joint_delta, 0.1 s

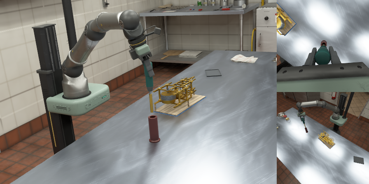R joints 19 48 -19 38 30 92 105, 677 -245 1064, 20 20 -96, 70 -71 0, 35. Torso joints 430. Base. Camera 1365 -1414 1443, -51 80 -32, 85 51 -9

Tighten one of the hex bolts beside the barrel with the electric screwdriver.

R487485498526497489502490 B500500500
